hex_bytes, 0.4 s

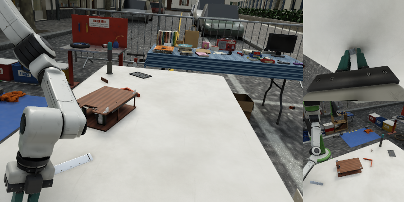R -275 480 460, -21 97 -15, 78 26 56, 23. Base. Camera 1266, 2 36 93, 100 -7 0

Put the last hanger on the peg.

7FC80481E800800800C26800800800
